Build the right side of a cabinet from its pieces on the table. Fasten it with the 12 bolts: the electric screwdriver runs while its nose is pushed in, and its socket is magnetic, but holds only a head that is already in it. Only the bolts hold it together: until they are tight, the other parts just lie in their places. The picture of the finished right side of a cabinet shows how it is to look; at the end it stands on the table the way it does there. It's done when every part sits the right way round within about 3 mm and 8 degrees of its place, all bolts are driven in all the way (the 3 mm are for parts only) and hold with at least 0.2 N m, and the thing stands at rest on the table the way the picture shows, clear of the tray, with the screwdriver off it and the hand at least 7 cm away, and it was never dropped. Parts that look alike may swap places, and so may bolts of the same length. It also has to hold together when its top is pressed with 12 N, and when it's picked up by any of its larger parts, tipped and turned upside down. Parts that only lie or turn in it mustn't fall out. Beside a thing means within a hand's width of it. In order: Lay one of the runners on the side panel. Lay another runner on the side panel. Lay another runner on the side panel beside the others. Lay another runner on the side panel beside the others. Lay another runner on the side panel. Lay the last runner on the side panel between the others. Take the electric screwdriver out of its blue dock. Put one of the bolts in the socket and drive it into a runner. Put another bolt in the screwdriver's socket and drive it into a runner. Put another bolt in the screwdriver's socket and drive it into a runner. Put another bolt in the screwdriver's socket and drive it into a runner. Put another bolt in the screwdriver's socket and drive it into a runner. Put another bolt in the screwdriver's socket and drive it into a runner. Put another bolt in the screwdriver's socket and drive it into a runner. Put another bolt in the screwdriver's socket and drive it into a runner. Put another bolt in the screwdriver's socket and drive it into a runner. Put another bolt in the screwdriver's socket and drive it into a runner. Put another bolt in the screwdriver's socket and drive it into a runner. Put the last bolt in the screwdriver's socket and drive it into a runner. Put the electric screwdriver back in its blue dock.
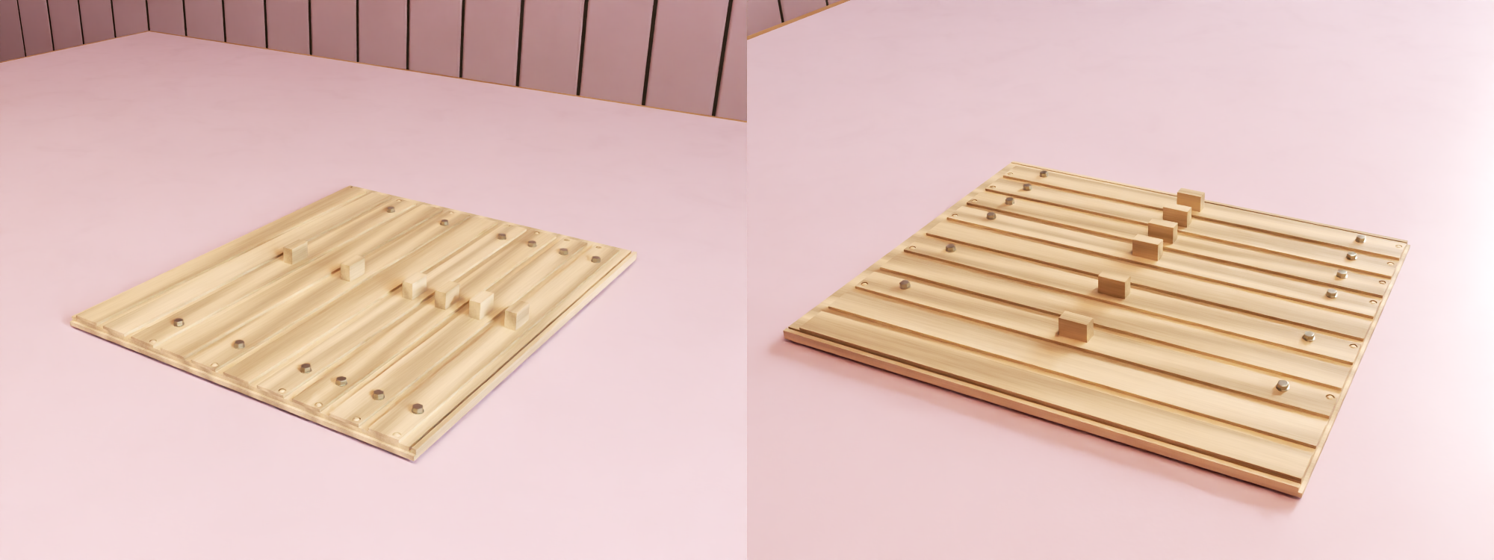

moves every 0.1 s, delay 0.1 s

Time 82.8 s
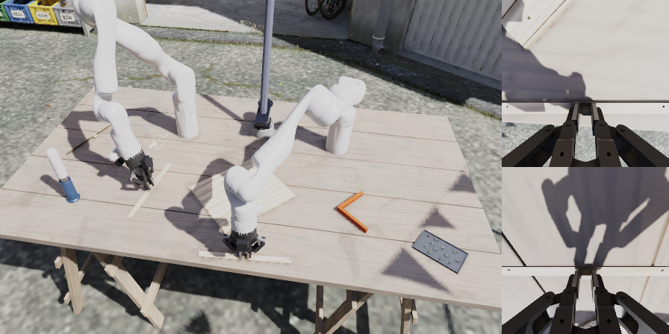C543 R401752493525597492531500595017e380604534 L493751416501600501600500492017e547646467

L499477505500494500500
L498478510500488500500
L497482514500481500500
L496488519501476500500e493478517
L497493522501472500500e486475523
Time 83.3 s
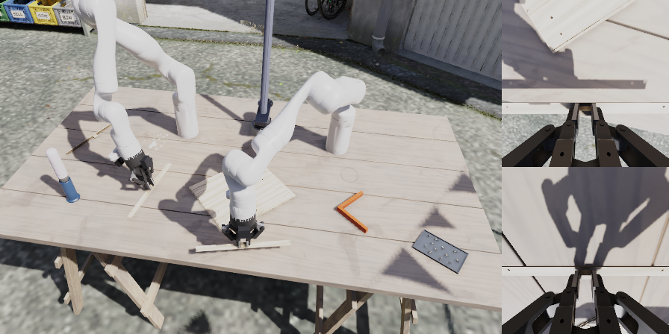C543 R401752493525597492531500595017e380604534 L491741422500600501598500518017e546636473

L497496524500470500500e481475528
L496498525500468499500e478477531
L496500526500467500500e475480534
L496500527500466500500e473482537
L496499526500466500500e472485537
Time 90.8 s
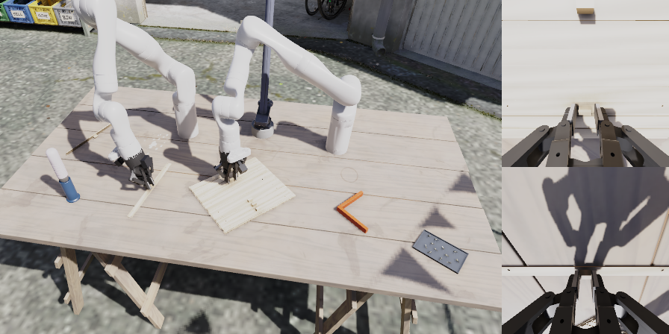C543 R401751493525597492531500595017e380603535 L479750501500600499418500443027e497638570

R503482499499497501500e514487510 L504483498500501501500
R508478498499494501500 L509480496500502501482
R516478497499488502500 L519482492499504500500
R523482495499482504500 L529487488499506500500e509483494
R532488494498475506500 L539493485499508501500e514475484
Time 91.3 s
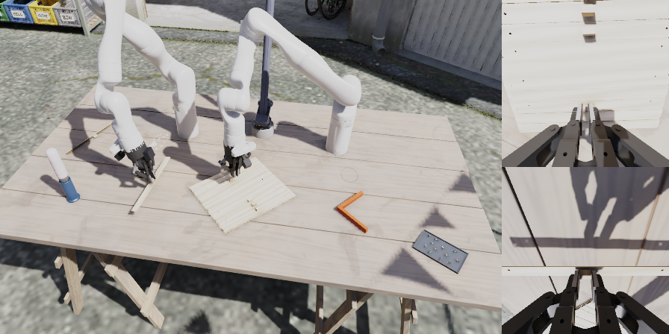C543 R407740491523597494515503599017e389597539 L486742498499600498415499448008e502629569

R538494494498471507500 L546497483499510501500e525461471
R542499494498468506500 L550501482498511501500e534454460
R544501494499466506500 L550501481498511501500e539455455
R544501494499466506500 L550500481498510500500e543459453
R545501495500466505500 L551498481497510500500e547463453
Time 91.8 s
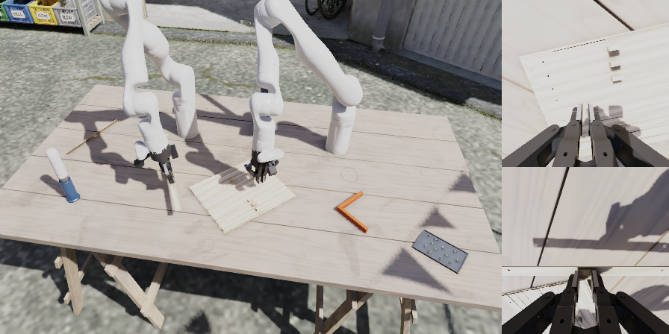C543 R429739488513599501457504590017e404596531 L512741488497600496406496465008e519608548

R544501495501466504500 L551498481497511501500e549468455
R543501495501467504500 L551499481498511501500e550474456
R541500495501468503500 L549501481498510500500e549480458
R540500495502469503500 L546501482497509500500
R539500495503471502500 L544501483497509501500
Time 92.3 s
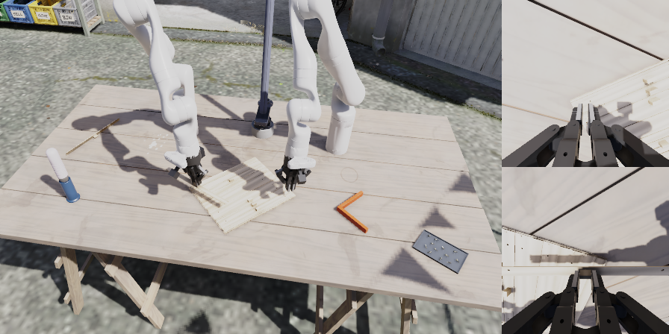C543 R452739485503600508413499550017e416601519 L538742478494600493402493484008e544595525

R539500495503472502500 L544502483498509501500
R538501496503472502500 L545503483498508500500
R537501496504471501500 L543503483498508500500
R536501495505471501500 L542503483498509500500
R536501494505472500500 L542503483498509500500
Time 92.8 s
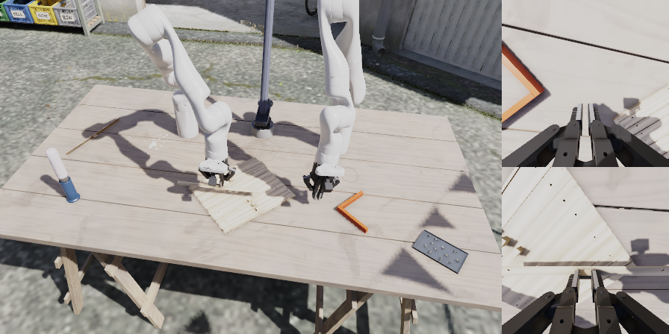C543 R472739482495599515400495499017e427610507 L560743469492599490400492501008e562594512

R538501494506471500500 L543502482498509500500
R538502494506471500500 L545502483498509501500
R535504496506473500500 L547501482498510501500
R529508497505477500500 L549501481497511500500
R521512497504483499500 L551501480497511500500
